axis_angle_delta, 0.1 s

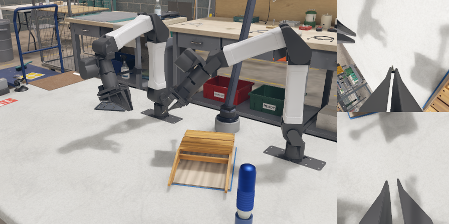R 322 -220 142, 7 45 -89, 93 29 22, 15. L 261 -94 147, 46 -51 -73, -27 70 -66, 6. Camera 1151 657 618, -71 -59 -38, -64 77 -2

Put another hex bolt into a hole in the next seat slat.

right position: 1.2 -3.8 -0.8; rotation: -0.32 -0.02 -0.95 7.7
left position: -0.1 1.0 -1.0; rotation: 0.55 0.78 0.29 8.8; gripper: 0.2
